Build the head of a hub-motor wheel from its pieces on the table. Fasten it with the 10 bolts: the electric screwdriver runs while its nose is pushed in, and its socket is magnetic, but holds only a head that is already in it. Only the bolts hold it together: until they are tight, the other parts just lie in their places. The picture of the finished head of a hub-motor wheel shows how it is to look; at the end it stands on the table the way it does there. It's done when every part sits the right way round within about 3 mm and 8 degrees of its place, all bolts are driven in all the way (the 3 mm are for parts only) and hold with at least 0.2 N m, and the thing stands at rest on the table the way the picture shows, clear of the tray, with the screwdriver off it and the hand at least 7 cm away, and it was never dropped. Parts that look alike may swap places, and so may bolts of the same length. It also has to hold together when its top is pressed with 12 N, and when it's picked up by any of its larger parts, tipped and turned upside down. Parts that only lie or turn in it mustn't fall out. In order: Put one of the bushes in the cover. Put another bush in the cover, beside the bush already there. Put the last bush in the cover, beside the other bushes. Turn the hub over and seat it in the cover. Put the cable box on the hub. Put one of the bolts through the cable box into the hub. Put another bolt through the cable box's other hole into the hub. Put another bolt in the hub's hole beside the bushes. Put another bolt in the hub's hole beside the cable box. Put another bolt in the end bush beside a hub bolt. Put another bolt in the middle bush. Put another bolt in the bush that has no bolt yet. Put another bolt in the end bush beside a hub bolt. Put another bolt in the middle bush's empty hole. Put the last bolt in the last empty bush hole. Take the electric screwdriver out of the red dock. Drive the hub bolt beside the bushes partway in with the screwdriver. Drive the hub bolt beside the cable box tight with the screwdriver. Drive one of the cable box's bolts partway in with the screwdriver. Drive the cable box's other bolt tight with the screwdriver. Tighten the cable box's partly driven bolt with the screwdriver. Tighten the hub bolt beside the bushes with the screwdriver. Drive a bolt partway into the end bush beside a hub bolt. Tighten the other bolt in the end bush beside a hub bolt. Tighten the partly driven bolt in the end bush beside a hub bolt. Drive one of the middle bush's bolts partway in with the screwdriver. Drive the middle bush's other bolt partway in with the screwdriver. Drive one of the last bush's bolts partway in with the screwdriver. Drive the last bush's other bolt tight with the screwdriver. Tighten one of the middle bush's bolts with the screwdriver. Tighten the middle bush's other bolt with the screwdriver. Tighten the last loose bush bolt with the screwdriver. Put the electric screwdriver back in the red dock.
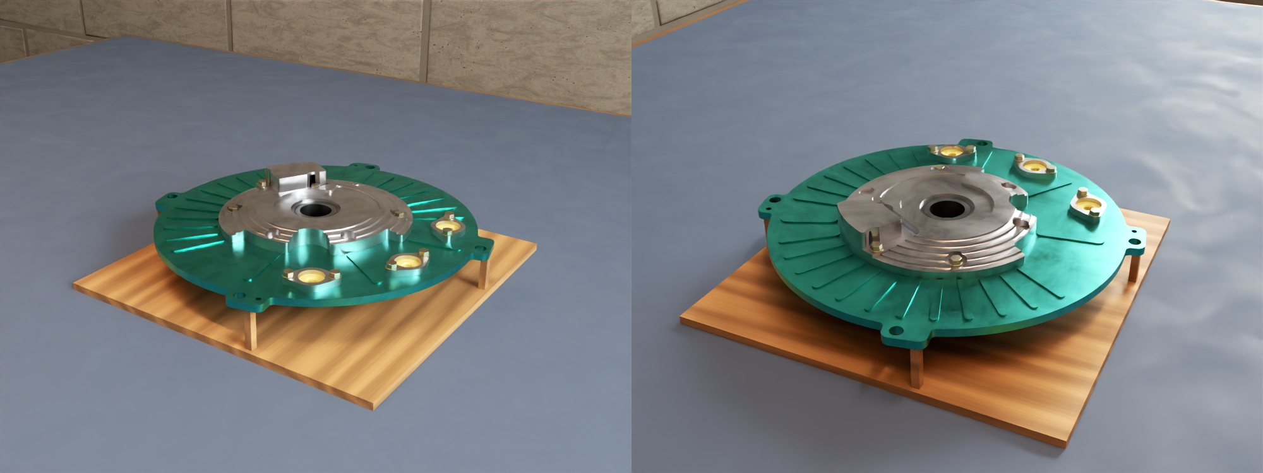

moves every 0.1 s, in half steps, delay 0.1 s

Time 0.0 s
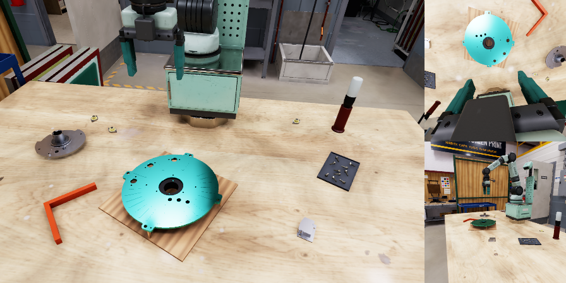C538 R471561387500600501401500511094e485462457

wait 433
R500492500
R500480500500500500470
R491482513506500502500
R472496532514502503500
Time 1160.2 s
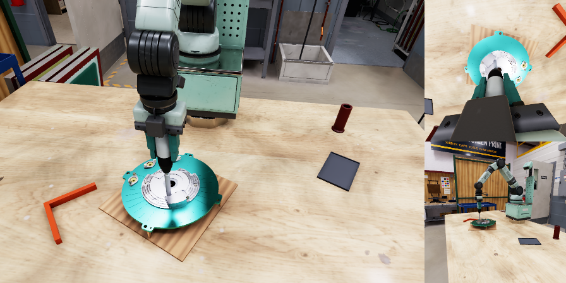C538 R477598362500600502401500513035e484482420

hold
R502504498
R502502498
hold
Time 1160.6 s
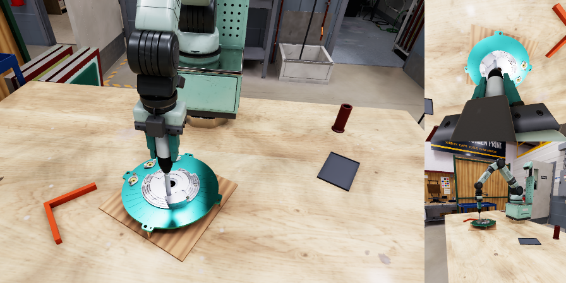C538 R477598362500600502401499513035e484482420

R502504498
R502502498
hold
hold
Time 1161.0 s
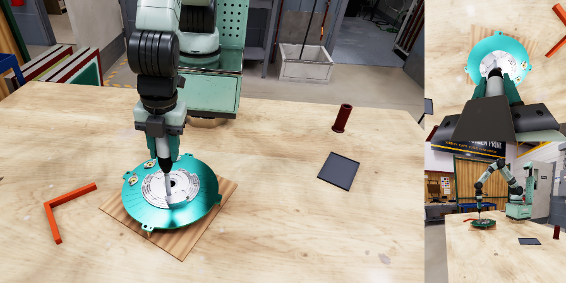C538 R477598362500600502401499513035e484482420

hold
hold
hold
hold
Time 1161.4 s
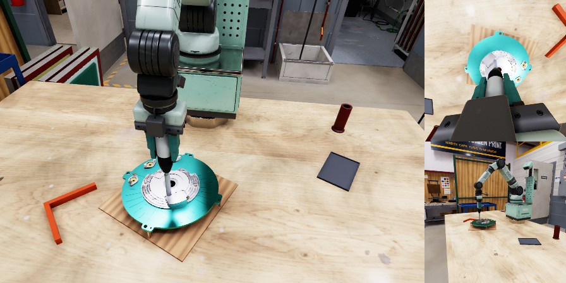C538 R477598362500600502401499513035e484482420

hold
hold
hold
hold
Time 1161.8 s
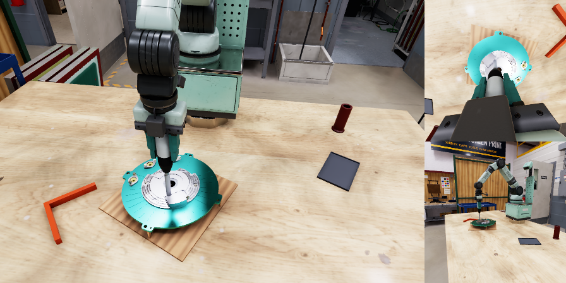C538 R477598362500600502401499513035e484482420

hold
hold
hold
R504502496
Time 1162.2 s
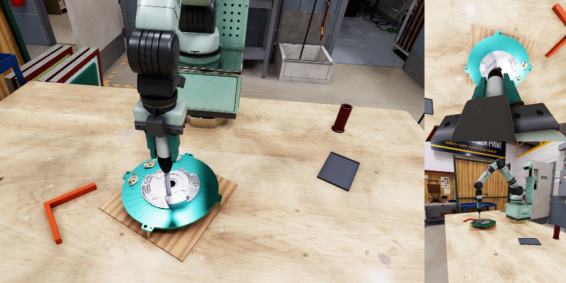C538 R477598362500600502401499513035e484482420

hold
hold
hold
hold
